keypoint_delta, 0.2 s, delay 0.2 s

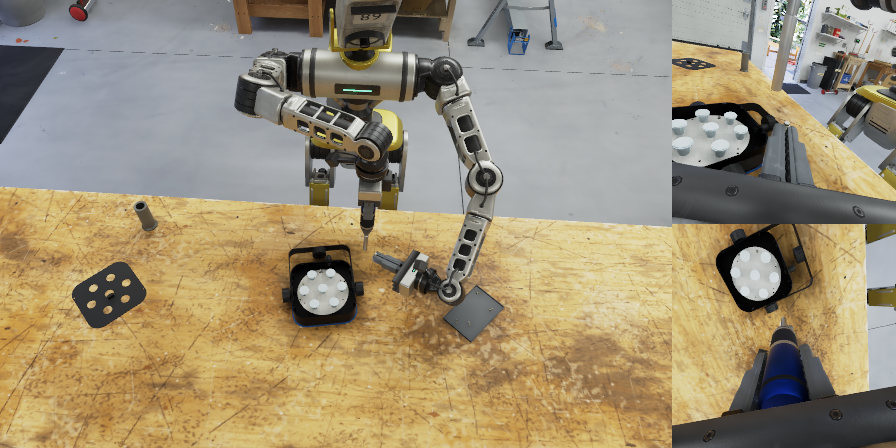R 71 902 706, 0 100 0, 8 0 100, 34. L 108 1114 704, -82 13 56, 56 0 83, 2. Base. Camera 1245, 0 81 59, 100 0 0

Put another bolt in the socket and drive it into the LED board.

R523512503501500510500501490 L500500500497500497502500504 B500500500
